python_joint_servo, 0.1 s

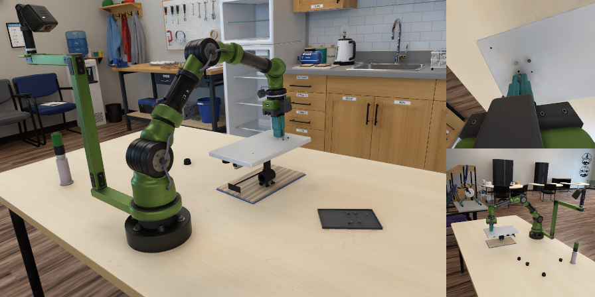R joints -1 38 -8 72 -21 81 71, 517 -46 910, 3 -5 -100, -98 17 -4, 6. Camera -481 -666 1258, 71 63 -32, 65 -76 -6
arm.servo_j([-0.020, 0.657, -0.142, 1.257, -0.374, 1.420, 1.234])
arm.gripper.move(0.006)

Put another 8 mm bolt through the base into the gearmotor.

arm.servo_j([-0.020, 0.659, -0.142, 1.260, -0.372, 1.415, 1.236])
arm.gripper.move(0.021)
